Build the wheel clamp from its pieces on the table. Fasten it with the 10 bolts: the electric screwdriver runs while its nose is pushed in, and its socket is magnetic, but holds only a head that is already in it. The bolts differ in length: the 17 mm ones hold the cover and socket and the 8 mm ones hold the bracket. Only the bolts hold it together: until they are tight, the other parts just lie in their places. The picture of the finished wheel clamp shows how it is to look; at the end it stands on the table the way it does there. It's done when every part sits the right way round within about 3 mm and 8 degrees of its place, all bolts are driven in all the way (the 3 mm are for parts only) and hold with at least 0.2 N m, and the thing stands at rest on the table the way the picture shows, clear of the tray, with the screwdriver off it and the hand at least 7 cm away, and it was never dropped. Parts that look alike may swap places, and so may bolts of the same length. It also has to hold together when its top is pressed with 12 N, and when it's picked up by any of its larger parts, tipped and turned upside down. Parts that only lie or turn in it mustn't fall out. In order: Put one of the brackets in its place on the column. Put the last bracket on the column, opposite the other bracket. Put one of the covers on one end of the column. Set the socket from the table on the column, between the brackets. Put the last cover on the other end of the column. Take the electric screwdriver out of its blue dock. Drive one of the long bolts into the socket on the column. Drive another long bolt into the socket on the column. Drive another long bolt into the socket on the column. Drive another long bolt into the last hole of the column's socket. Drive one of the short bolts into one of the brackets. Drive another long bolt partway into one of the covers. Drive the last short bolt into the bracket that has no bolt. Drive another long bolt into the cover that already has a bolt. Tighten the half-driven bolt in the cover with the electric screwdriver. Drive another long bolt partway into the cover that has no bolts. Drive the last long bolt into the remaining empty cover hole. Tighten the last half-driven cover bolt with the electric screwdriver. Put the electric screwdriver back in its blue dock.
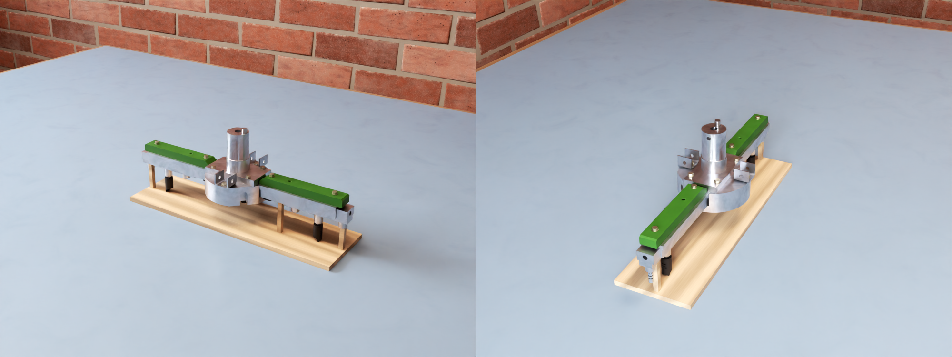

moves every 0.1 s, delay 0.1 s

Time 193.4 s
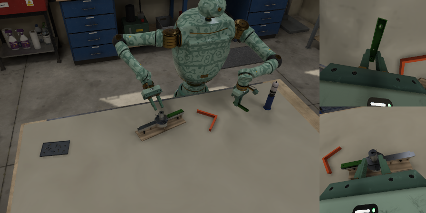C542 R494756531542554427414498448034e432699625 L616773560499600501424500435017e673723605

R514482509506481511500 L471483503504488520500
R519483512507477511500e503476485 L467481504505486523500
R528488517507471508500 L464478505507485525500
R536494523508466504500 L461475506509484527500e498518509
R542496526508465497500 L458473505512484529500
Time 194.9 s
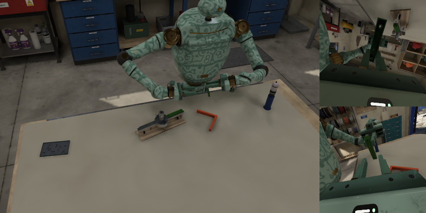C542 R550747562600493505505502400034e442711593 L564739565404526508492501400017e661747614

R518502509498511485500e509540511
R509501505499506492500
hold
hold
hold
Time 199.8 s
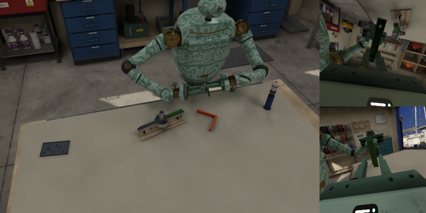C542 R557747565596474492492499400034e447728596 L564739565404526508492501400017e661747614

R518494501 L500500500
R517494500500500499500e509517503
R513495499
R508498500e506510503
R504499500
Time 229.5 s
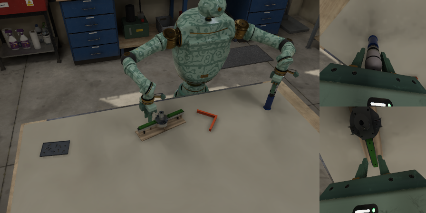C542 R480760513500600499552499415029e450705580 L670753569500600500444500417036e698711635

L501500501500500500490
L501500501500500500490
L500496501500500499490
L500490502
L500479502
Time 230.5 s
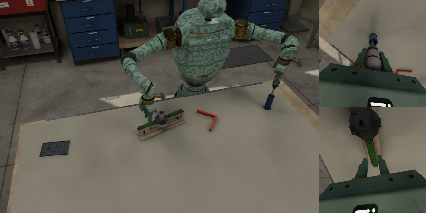C542 R480760513500600499552499415029e450705580 L670733570500600500444500417036e699701634

L499466499
L499477498e498479498
L500488499
hold
hold
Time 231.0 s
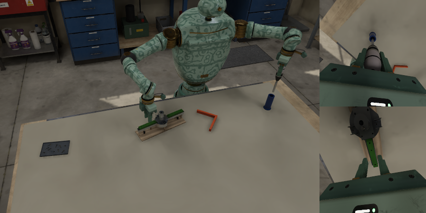C542 R480760513500600498552499415029e450705580 L670721569500600500444500417036e698690632

hold
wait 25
L499497500
L499492500
L499488500
L499487501
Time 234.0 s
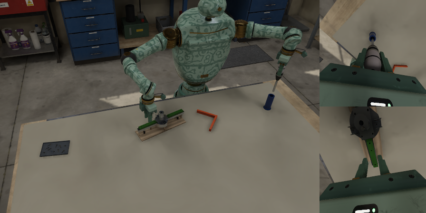C542 R480760513500600499552499415029e450705580 L670719569500600500444500417036e698689632

L499488502e499489501
hold
hold
hold
L500498500
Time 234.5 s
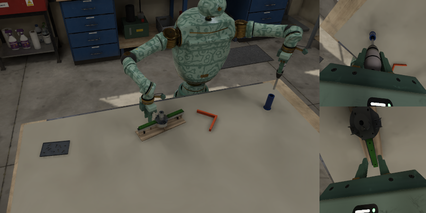C542 R480760513500600498552499415029e450705580 L669716569500600500444500417036e698686632

hold
B500497500
B500492500
B500485500
B500479500
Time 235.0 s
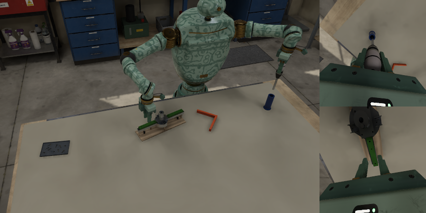C542 R478759512500600498552499415029e448705579 L668716569500600500444500417036e696685631

B500472500
B499466500
B499461500
B500456500
B500451500
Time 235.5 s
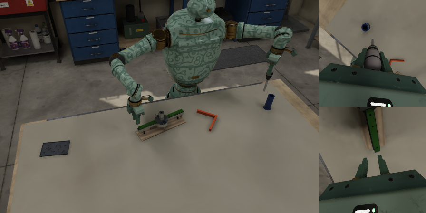C542 R461760508500600498552499415029e433705575 L651716564500600500444500417036e681686627

B500447500
B499443500
B499440500
B499438500
B500437500
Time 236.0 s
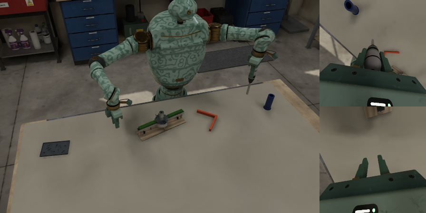C542 R433760500500600498552499415029e406705568 L622716556500600500444500417036e654685620

B500435500
B499435500
B499436500
B499438500
B499440500
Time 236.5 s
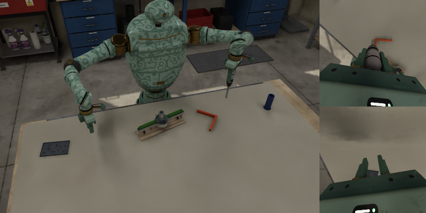C542 R400760491500600498552499415029e373705559 L590716547501600500444500417036e621685611

B500442500
B500445500
B499449500
B499454500
B500459499
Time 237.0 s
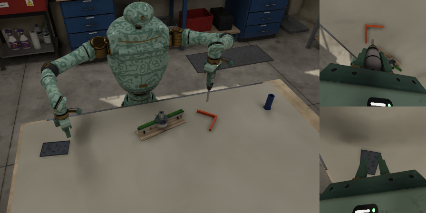C542 R372760483500600499552499415029e345705551 L562716540501600500444501417036e592685603

B500464500
B500471500
B500476500
L501499502500500501500 B500483500
B500489500
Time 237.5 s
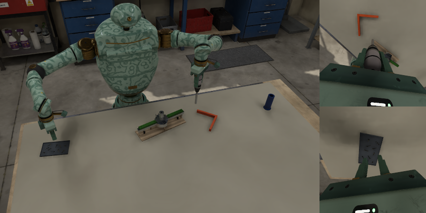C542 R357760479500600499552499415029e328705546 L546716535500600500444500417036e575685598

L501499501
hold
hold
hold
hold
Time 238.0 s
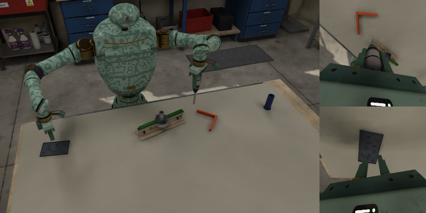C542 R355760478500600499552499415029e325705545 L545716535500600500444500417036e573686597

hold
hold
hold
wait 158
R500500501500501500480 L499498501
R500501502500507500500 L490498500500505503500
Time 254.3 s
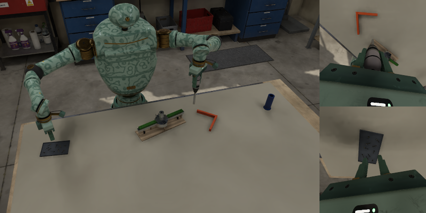C542 R355760478500600499552499415029e325705545 L545716535500600500444500417036e573686597

R500504504500514500500 L477497498499513506500e497498494
R499507507500524500500 L460497495498522511500
R497508508499532499500 L446497493496529514500
R497510510499538499500 L438501493494533517500
R497511511500541499500 L436506494492534518500
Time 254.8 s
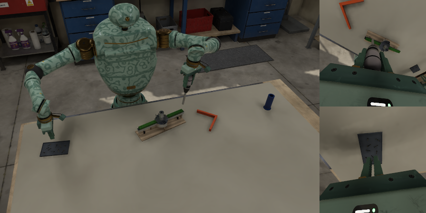C542 R355762480499600499528499404009e324706547 L533715533488599500427491432036e571687592

R496511511500540500500 L439513495490533517500
R496510511500540500500 L442518495489532517500
R496510511500540499500 L455516496490525514500
R497511511499541499500 L472511498492516510500
R498511512499540500500 L487505500496508505500
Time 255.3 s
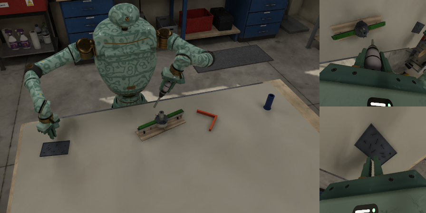C542 R352768485499600498457498410009e321707552 L501722529459591500409460487036e563705580

R499510512500539500500
R498509510500539499500
R497509510500538499500
R498507508500531500500
R499505506500521500500
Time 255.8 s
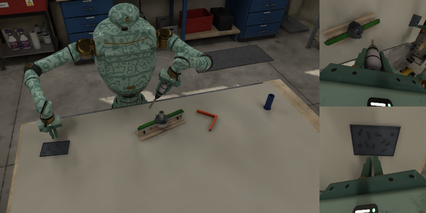C542 R350774491499600498408498461009e318708556 L496724529454589500411454499036e562709579

R500502503500511500500
hold
hold
hold
hold
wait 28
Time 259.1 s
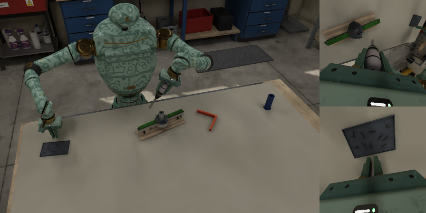C542 R350775493499600498401498486009e318708557 L496724529454589500411454498036e562708579

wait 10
R499501499500505500503
R498503496500514500500
R497505492500524500500
R496506489500534500500
R495507488500543500500
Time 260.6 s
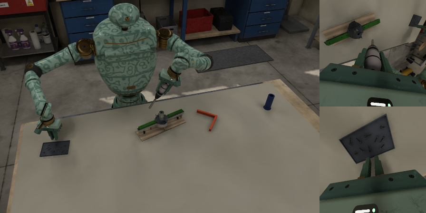C542 R349777491498600499401499511012e319709555 L496724529454589500411454498036e562708579

R494508486500548500500
R494508485500548500500
R494507485500547500500
R495505489500539500500
R496504493499526500500
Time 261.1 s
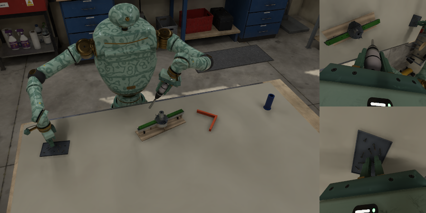C542 R347781484499600501443499582012e323715551 L496724529454589500411454498036e562708579

R498502496499515500500
hold
hold
hold
hold
R499500501
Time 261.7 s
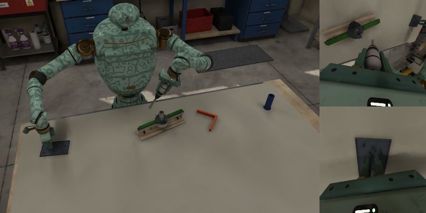C542 R346782483499600500459499591012e324717550 L496724529454589500411454498036e562708580

hold
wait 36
R500500501500496501500
R500502501500490501500
R500504501500491500500
R499504501500496500500
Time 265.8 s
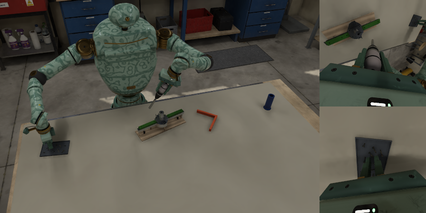C542 R346783483498600500453499588012e324717550 L496724529454589500411454498036e562708579

R500504501
R500504500
R500504500
R500503500
hold
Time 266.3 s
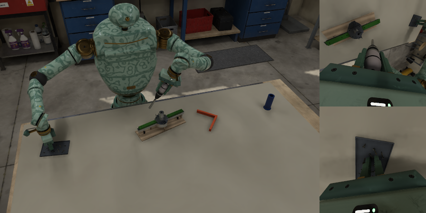C542 R346785483498600500450499587012e325718550 L496724529454589500411454498036e562708579

R500501500
hold
R499501501
R500502501
R500499500
hold
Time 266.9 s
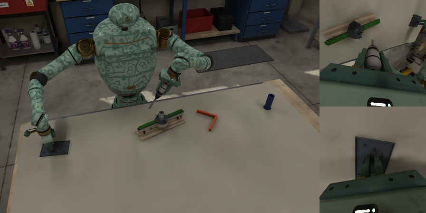C542 R346786483498600500450499587012e325719550 L496724529454589500411454498036e562708580

hold
hold
hold
R499500501
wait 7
R500499501500500500489
hold
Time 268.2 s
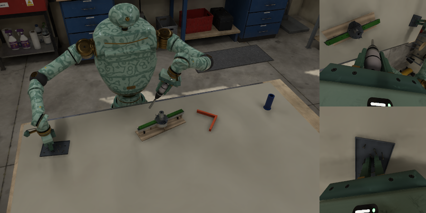C542 R346786483498600500450499587012e325719550 L496724529454589500411454498036e562708579

hold
hold
R500499500
R500492500
R500485500
R500481500
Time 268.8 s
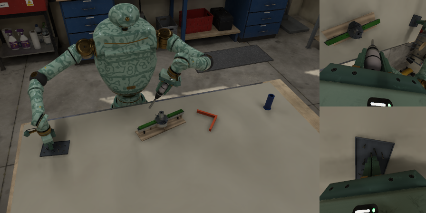C542 R346785483498600500450499587002e325718550 L496724529454589500411454498036e562708579

R500482500
R500488500
hold
hold
hold
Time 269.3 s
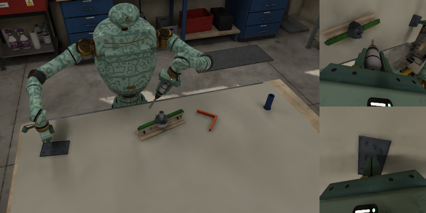C542 R346778482498600500450499587002e324715550 L496724529454589500411454498036e562708579

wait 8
R505499502500497499500
R515498505500491497500
R529497511499482494500
R544496518498474490500
R553496522497469488500
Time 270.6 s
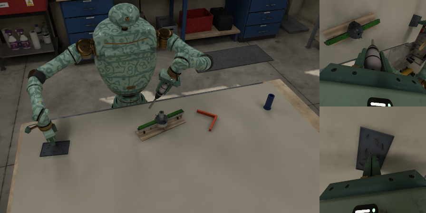C542 R352778484502600500439501579002e323715550 L496724529454589500411454498036e562708579

R556496523496467487500
R556495522495467487500
R555494522493468487500
R555493524491468487500
R556492525490467486500
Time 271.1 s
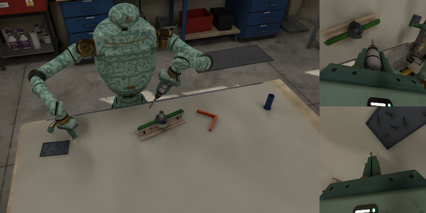C542 R380776495524597499408523532002e323717552 L496724529454589500411454498036e562708579

R555492524488468486500
R555493522487469487500
R557494521485470487500
R560494521484470487500
R560493522482470486500
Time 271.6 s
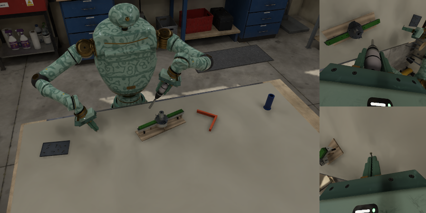C542 R409773506546589498415543471002e327723550 L496724529454589500411454498036e562708579

R558492522481472486500
R555493522480474487500
R555494522479475488500
R556494521478475487500
R557492520476475486500
